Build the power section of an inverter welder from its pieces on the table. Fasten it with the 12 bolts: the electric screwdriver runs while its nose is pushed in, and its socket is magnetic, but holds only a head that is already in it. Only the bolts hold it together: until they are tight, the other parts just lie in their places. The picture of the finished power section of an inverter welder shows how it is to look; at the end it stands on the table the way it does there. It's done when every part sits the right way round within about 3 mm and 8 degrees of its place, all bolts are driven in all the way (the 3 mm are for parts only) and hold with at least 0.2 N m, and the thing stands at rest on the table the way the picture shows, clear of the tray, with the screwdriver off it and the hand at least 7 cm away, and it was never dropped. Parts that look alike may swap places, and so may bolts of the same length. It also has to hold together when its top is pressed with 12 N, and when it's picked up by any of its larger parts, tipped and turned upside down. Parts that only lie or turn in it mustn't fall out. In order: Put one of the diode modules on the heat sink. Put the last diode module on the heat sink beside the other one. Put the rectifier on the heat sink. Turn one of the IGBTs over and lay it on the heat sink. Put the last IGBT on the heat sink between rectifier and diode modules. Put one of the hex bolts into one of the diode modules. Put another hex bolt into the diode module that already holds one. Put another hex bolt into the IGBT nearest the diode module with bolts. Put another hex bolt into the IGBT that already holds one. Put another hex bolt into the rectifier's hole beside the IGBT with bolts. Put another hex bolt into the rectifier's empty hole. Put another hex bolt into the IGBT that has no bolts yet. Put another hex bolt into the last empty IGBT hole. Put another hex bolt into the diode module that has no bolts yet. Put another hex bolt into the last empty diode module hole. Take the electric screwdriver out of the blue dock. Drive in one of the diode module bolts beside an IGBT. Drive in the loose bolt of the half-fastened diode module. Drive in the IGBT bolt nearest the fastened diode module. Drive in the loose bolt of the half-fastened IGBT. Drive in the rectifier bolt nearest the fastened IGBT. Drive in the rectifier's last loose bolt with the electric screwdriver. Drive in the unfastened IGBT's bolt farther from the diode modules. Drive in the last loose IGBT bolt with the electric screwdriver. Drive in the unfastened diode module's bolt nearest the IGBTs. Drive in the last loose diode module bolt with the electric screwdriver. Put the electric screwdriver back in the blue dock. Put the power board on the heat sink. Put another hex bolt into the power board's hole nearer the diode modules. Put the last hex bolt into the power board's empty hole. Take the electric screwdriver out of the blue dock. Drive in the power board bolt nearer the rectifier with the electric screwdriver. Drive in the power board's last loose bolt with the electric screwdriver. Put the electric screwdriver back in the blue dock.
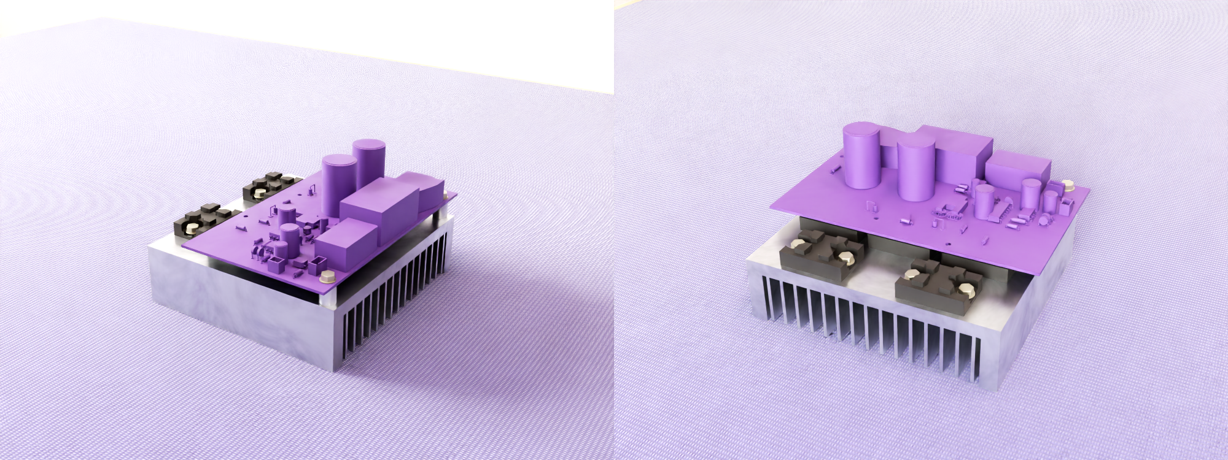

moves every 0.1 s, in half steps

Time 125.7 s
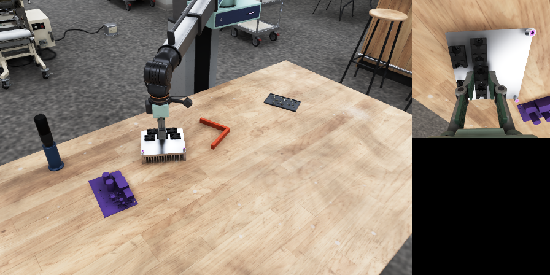C537 R467660467500600500517500401024e472600490

hold
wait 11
R501502502498498501500
R500506504
R500510504497498502500
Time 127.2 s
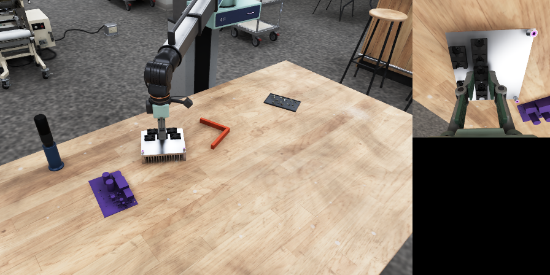C537 R467660467500600500518500402024e472600491

R499514503
hold
R500508500
R500508500
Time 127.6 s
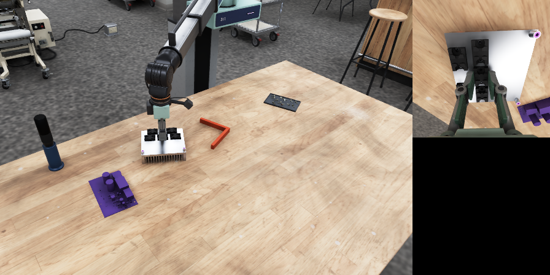C537 R467662467500600499518499402024e473602492

R498508501
R498510501
hold
R498512501
R500502500500500500500
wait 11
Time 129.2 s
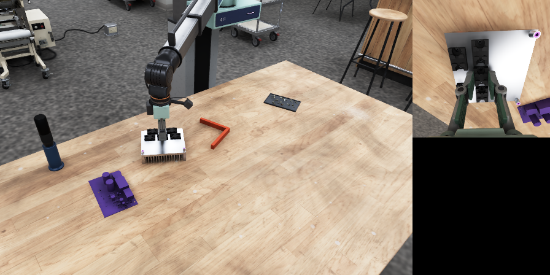C537 R467662467500600499518499402024e472602492

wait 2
R500498500
R500496500
R500492500
R500490500
hold
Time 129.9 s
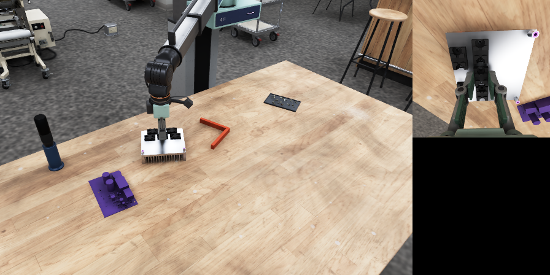C537 R467661467500600499518499402024e473601492

hold
hold
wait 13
R500504500501500502500
R500506500504500502500
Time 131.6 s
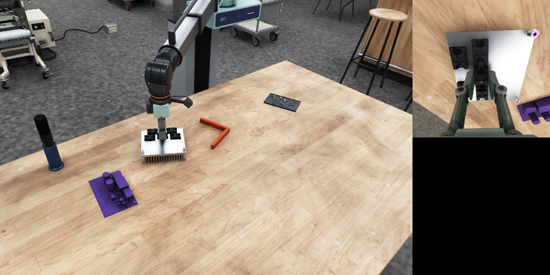C537 R467661467499600499518499402024e473600492

R500510500
R499512498
R500514500
R500514500
